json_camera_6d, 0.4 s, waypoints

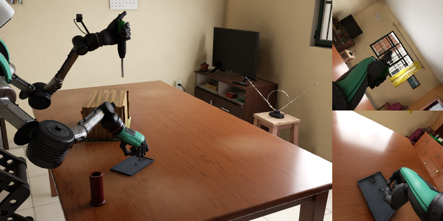R -114 172 1257, -1 89 46, 100 0 2, 0, tips 17 36 106, 18 58 108, 6 43 74, -10 40 66, -21 39 60. L -135 -338 1360, 91 -11 -39, -31 41 -86, 0, tips 67 -95 79, 21 -37 82, 6 -28 71, -11 -29 70, -29 -44 76. Base. Camera 582, 0 -95 -30
{"right": {"position": [-0.114, 0.172, 1.257], "rotation": [-0.019, -0.462, 0.887, 1.000, 0.000, 0.021], "gripper": 0.000, "thumb": [0.017, 0.036, 0.106], "index": [0.018, 0.058, 0.108], "middle": [0.006, 0.043, 0.074], "ring": [-0.010, 0.040, 0.066], "little": [-0.021, 0.039, 0.060]}, "left": {"position": [-0.135, -0.338, 1.360], "rotation": [-0.258, -0.904, -0.342, -0.313, 0.413, -0.855], "gripper": 0.000, "thumb": [0.067, -0.095, 0.079], "index": [0.021, -0.037, 0.082], "middle": [0.006, -0.028, 0.071], "ring": [-0.011, -0.029, 0.070], "little": [-0.029, -0.044, 0.076]}, "base": [0.000, 0.000, 0.000]}

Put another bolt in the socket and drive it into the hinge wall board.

{"right": {"position": [-0.114, 0.180, 1.259], "rotation": [-0.018, -0.463, 0.886, 1.000, 0.001, 0.020], "gripper": 0.000, "thumb": [0.017, 0.036, 0.106], "index": [0.018, 0.058, 0.108], "middle": [0.006, 0.043, 0.074], "ring": [-0.010, 0.040, 0.066], "little": [-0.021, 0.039, 0.060]}, "left": {"position": [-0.104, -0.335, 1.269], "rotation": [-0.258, -0.917, -0.304, -0.465, 0.394, -0.793], "gripper": 0.000, "thumb": [0.064, -0.096, 0.080], "index": [0.021, -0.036, 0.079], "middle": [0.006, -0.030, 0.066], "ring": [-0.011, -0.030, 0.066], "little": [-0.029, -0.043, 0.075]}, "base": [0.000, 0.000, 0.000]}
